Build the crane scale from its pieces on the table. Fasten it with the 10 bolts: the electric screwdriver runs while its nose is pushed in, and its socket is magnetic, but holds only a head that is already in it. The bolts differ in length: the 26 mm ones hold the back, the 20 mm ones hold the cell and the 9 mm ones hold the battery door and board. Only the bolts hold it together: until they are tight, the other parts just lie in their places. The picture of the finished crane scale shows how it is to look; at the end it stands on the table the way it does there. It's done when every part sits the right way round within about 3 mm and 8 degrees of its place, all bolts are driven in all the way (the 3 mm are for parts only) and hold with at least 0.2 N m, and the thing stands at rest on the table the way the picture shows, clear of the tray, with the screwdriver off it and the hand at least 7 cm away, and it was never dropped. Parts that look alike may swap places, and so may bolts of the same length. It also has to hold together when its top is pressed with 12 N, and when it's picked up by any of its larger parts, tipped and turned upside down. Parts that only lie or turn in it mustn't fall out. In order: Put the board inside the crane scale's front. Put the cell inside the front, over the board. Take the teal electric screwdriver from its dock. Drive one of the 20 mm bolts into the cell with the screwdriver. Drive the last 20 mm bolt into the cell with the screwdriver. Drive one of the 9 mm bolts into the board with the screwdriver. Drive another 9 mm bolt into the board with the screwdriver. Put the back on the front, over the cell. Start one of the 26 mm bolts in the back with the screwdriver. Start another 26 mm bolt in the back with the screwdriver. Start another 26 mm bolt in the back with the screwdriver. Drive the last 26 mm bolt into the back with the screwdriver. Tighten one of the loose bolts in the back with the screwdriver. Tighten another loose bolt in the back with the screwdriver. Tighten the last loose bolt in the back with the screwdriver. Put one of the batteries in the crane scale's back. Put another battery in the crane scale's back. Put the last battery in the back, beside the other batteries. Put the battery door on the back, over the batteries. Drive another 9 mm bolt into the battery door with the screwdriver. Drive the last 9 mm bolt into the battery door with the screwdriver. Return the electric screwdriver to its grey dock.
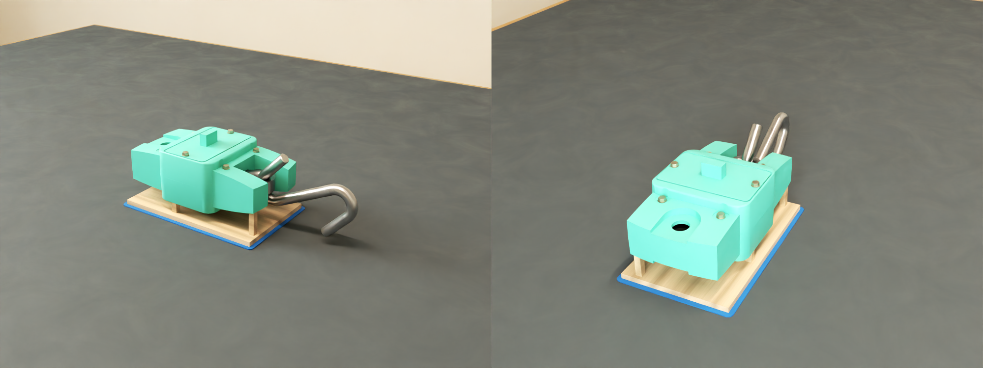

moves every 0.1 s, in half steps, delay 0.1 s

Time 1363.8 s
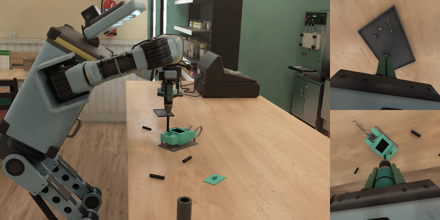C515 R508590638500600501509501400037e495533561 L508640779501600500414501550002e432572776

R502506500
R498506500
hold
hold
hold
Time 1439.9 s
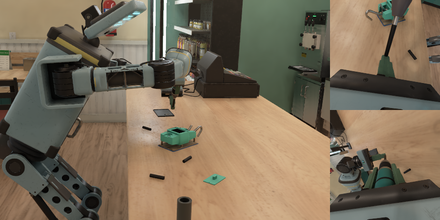C515 R518590691496577564507564424036e499554582 L515621716506570429400500491000e437578773

hold
hold
hold
hold
hold
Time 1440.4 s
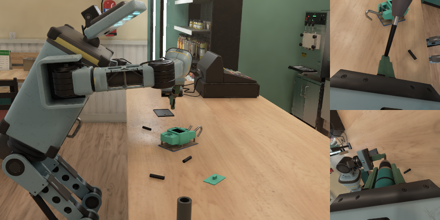C515 R518590691496577564507564424036e499553582 L515621716506570429400500491000e437578773

hold
hold
hold
L500500498500500500514
L500500498500500500510
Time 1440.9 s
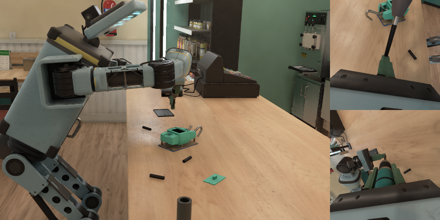C515 R518590691496577564507564424036e499553582 L515621716506570429400500491000e437578773

hold
hold
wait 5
L500498500
hold
R500498498 L500494506
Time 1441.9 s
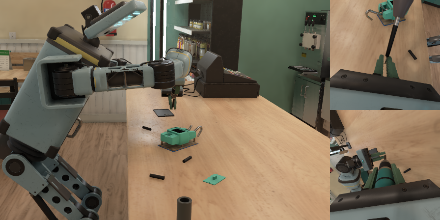C515 R517590691495577564507564424036e499554582 L515621716506570429400500491010e437578773

R502496496 L499486512
R501494492 L499480518
R501488488 L499478520e494484504
R501478482496500500500 L497484518
R500472476492500499500 L499490514
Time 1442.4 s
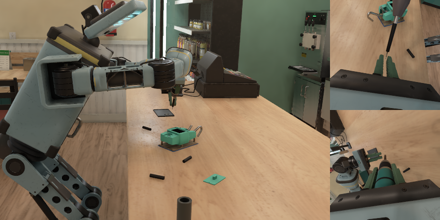C515 R518588689495578563507563423036e499552580 L515616720507570429400500491010e436575774

R500468466488500499500 L498496506
R499460456484500497500
R500464438478500497500
R499474422472500498500
R502486406470500498500
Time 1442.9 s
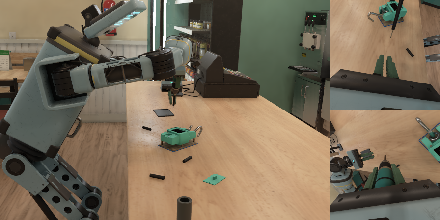C515 R518580676497587550508550414036e498544577 L515615721506570429400500491010e436575774

R501494394468500496500e489460453
R499500388466500496500 Le500500500
R495500388464500496500
R497498388464500496500
R497504390466500498500
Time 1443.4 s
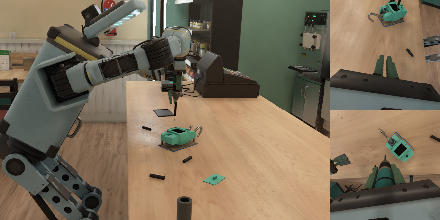C515 R517579647500598520509520402036e495533564 L515615721506570429400500491010e436575774

R498502408472500498500
R498506434480500497500
R497508462488500499500
R497510486
R498508498
